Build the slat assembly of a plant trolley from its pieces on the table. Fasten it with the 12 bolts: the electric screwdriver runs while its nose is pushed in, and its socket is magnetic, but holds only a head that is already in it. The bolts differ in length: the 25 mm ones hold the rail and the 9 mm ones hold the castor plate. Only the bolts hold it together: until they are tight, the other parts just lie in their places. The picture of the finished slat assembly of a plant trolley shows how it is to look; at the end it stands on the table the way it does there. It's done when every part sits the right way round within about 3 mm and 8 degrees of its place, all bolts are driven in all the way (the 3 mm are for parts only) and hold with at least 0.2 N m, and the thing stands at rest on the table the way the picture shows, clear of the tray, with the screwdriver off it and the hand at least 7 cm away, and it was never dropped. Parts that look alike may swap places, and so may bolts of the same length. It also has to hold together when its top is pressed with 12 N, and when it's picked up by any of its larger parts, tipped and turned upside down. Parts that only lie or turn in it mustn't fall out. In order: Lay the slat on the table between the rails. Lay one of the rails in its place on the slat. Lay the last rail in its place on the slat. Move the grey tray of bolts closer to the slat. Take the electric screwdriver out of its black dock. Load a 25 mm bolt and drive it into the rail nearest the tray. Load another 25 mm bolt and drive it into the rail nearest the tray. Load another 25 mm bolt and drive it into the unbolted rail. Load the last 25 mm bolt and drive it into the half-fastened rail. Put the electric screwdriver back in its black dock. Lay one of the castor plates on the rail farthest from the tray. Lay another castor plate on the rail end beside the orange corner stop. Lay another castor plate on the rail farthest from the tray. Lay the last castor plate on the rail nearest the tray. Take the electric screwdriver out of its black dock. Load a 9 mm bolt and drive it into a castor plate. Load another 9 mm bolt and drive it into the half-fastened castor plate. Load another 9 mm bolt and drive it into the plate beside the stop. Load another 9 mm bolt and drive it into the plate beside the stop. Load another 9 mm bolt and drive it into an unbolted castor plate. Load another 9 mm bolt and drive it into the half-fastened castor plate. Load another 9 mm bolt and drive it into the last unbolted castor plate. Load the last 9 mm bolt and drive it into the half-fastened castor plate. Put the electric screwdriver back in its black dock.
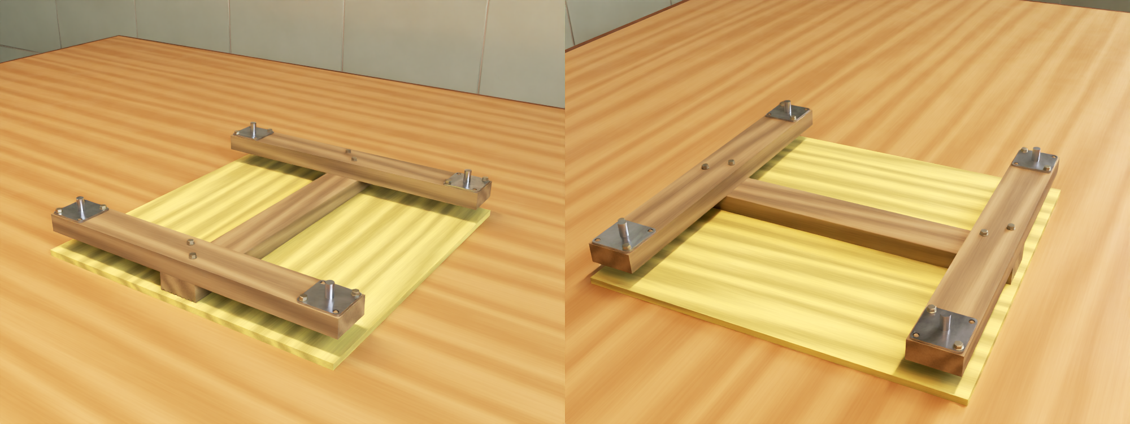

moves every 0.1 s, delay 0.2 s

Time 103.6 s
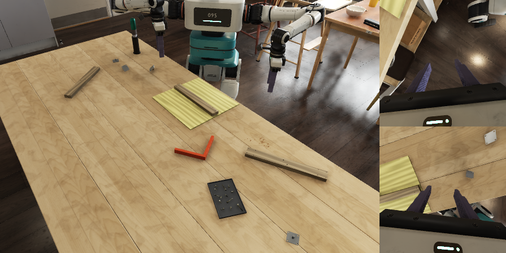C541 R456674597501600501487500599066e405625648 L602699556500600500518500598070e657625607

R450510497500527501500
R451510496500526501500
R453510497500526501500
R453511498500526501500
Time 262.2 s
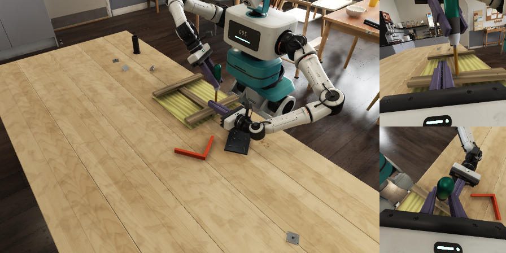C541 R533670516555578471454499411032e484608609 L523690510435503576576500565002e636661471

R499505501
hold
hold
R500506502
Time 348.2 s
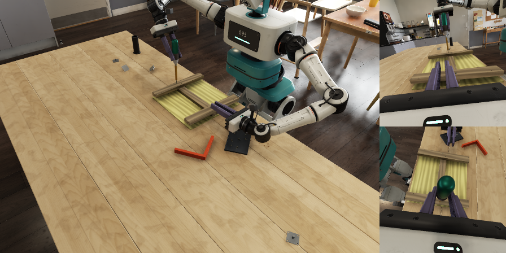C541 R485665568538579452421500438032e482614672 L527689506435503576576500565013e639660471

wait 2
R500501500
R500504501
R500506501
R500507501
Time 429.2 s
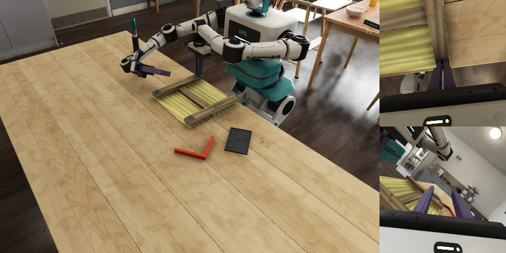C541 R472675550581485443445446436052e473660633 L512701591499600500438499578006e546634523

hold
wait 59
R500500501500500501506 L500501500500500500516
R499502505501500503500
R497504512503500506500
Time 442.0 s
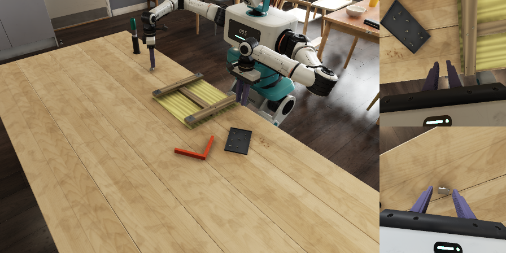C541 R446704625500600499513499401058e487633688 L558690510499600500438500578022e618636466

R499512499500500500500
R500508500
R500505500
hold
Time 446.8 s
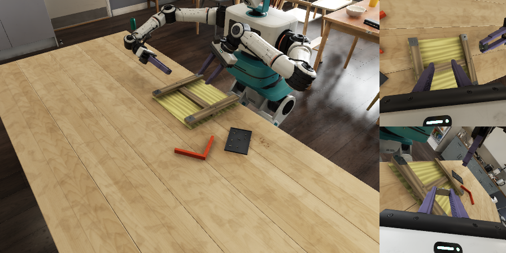C541 R477680560580526445466444424037e471645652 L510667530441581508453458577050e597633470

R518484462489501480500 L463490514502501514500
R514487470491501484500 L471496510501500511500
R509491480494501489500 L481500506501500508500
R505495488497501494500 L489503503
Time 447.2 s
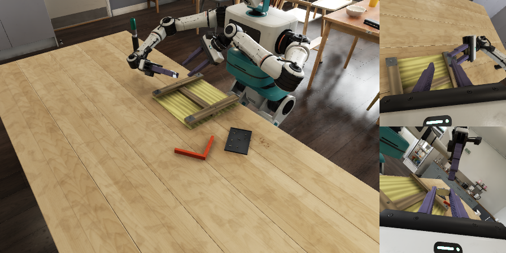C541 R485674543582491443448445434037e471655639 L494662536426567510463447577050e589636473

L495502501500500502500
R501500499499500500500
hold
hold
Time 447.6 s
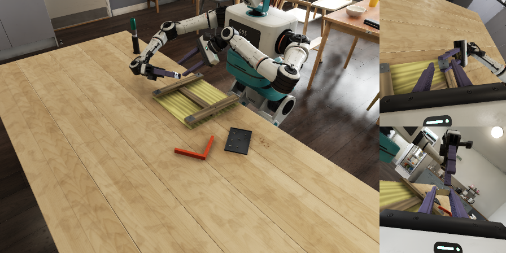C541 R486672540581485443445446436037e472658637 L491663538423563511466445576050e588638473

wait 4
L500502501500500500478
L499506503
L497511506
L492515507
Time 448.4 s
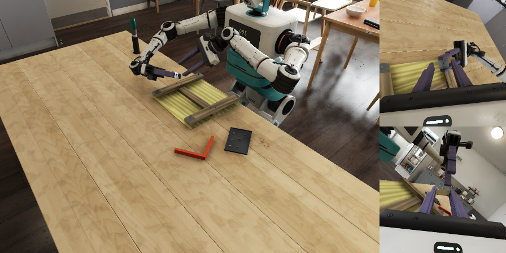C541 R486672540581485443445446437037e472658636 L491663538423563511466445576050e587638474

L488516507
L487514505e490504505
Re499498500 L488510503
L491506502
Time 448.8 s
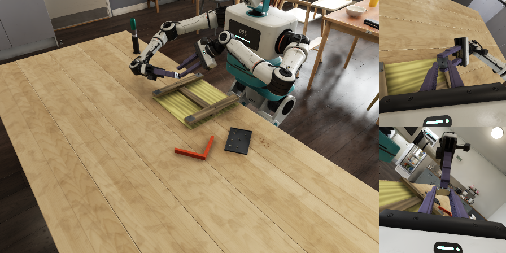C541 R486672540581485443445446437037e472658637 L487670541424564511466445576028e583642476

L495503501
L498502501
hold
hold
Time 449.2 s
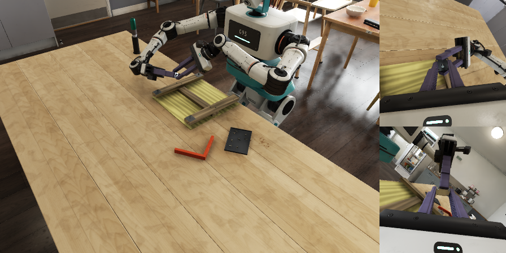C541 R486672540581485443445446437037e472657637 L484672541423563511466445576028e581642477

L499500500500500500472
hold
hold
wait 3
L500500501
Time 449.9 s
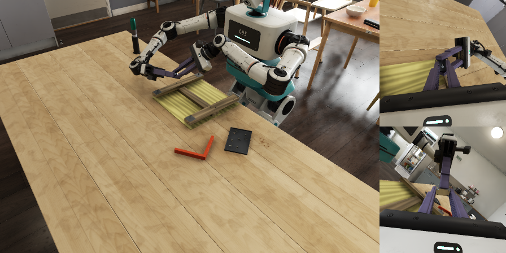C541 R486673540581485443445446437037e472657636 L483672541423563511465445576008e581642477

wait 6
R501500499500500500515
hold
hold
hold
hold
hold
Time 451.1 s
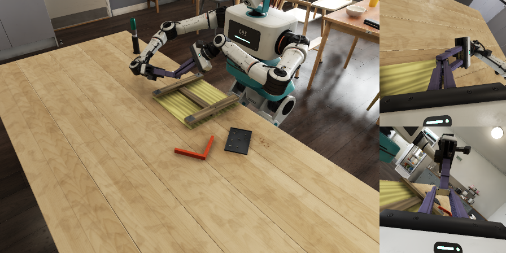C541 R486673540581485443445446437037e472657636 L484672541423563510465446576006e581642477

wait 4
R498500501
R492502505
R485504510 L500500499
R476506516 L503500498499501499500
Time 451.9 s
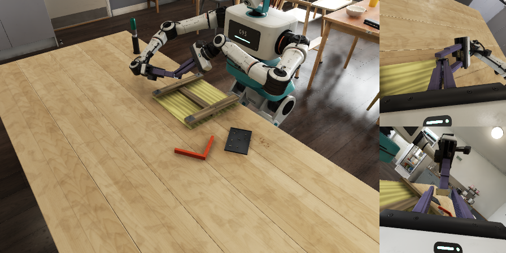C541 R486672540581485443445446437052e472657636 L483672542423563511465445576006e581642477

R471506519 L508501496497502498500
R476505517 L516502493493506497500
R484503512 L525504492489511494500
R493501505 L534507491484515489500
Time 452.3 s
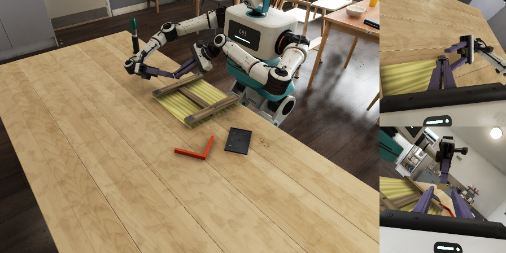C541 R474675548581485443445446437052e472660633 L486673540425565510467449579006e584640475

L539510492480520486500
R500500500 L542512493479524485500
L545514493480526485500
L545516494482527484500
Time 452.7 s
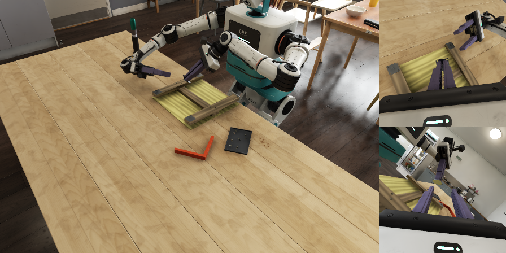C541 R472676550581485443445446437052e473660631 L499675537437577510480472594006e589635473

L544517495484528483500
L543517495485529483500
L543516495487530483500
L543517495489531483500
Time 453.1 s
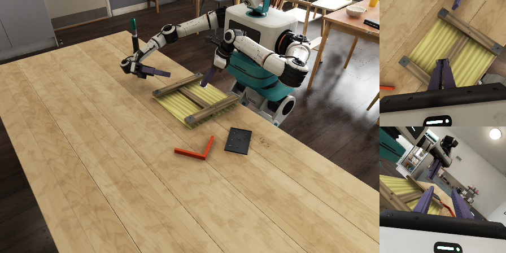C541 R472676550581484443445446437052e473660631 L521683534463593507523503597006e593630472

L540518495492530484500
L534517495494526485500
L527515495496521487500e497501501
L517512497497514491500
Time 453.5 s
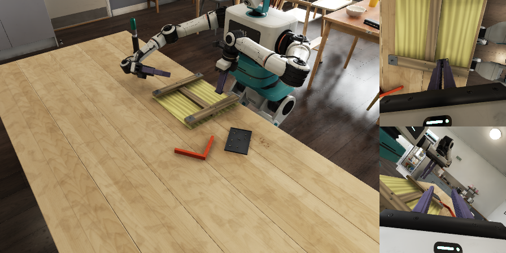C541 R472676550581485443445446437052e473660631 L539691531488599503565506576006e594631471

L509508498499508496500
hold
hold
hold
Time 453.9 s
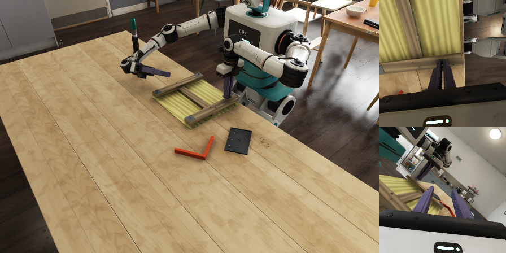C541 R472676550581485443445446437052e473660631 L545696530500600501579500562006e594632471

hold
L500500500
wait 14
L503500503
L507500506
L512502510
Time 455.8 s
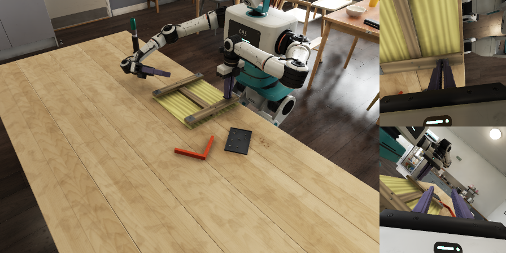C541 R472676550581485443445446437052e473660631 L546696530499600501579500562006e593632471

L516504514
L515506514
L511508512
L507509507500500499500
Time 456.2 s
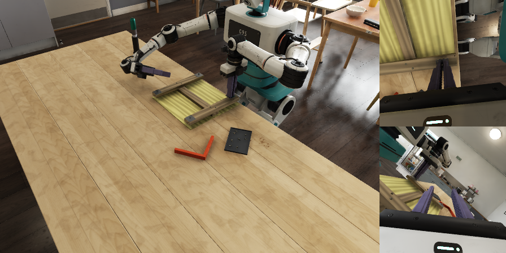C541 R472676550581485443445446437052e473660631 L551697535499600500579501562006e593632472

L503508503
L501506501
L501504500
L500502500
